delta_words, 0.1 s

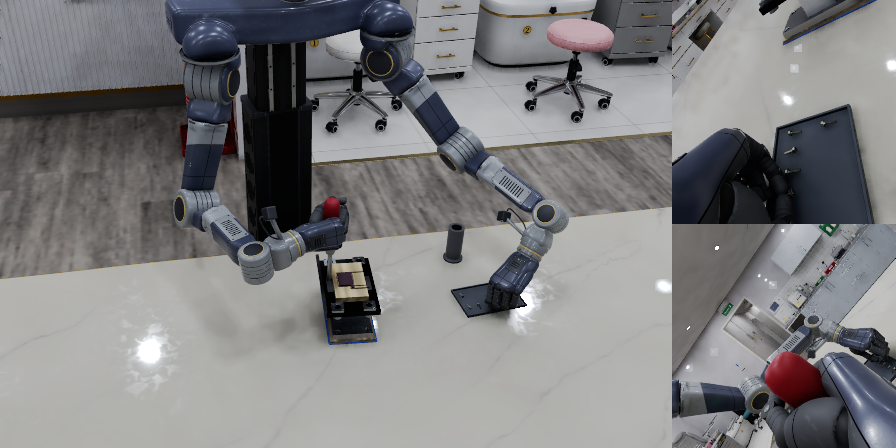R 26 905 1386, 29 -7 95, 95 -8 -30, 0, tips 35 62 103, 20 35 71, 5 36 68, -9 32 63, -22 31 60. L 398 1150 1343, -3 100 -3, 74 4 67, 0, tips 17 -40 107, 19 -53 108, 7 -44 75, -10 -40 66, -21 -39 59. Base. Camera 1149, 1 57 82, 100 -2 0

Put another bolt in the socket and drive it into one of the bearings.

R right 1 down 5 near 1 tipaway 2t499502499i502510484m500509488r499512491l500509489 L right 1 down 4 away 1 tipaway 0t501497497i501503497m500500498r500500498l500500498 B500500500
